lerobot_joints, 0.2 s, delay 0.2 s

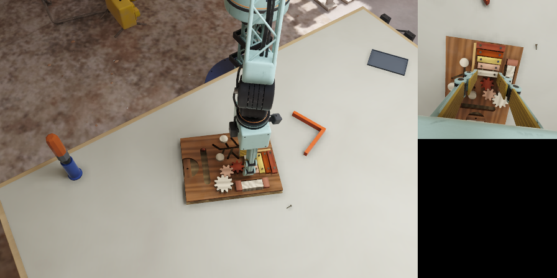R joints 40 63 96 0 22 -105, 649 -522 61, 0 0 -100, 90 -43 0, 61. Torso joints 295. Base. Camera 1098 -937 1103, -47 29 -83, 54 84 -1
{"j1.pos": 40.1, "j2.pos": 62.8, "j3.pos": 95.7, "j4.pos": -0.2, "j5.pos": 22.1, "j6.pos": -105.0, "grip.pos": 35, "t1.pos": 295.0, "forward.pos": 0.0, "left.pos": 0.0, "turn_left.pos": 0.0}

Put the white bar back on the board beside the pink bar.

{"j1.pos": 40.2, "j2.pos": 63.1, "j3.pos": 95.6, "j4.pos": 0.2, "j5.pos": 21.9, "j6.pos": -105.5, "grip.pos": 29, "t1.pos": 295.0, "forward.pos": 0.0, "left.pos": 0.0, "turn_left.pos": 0.0}
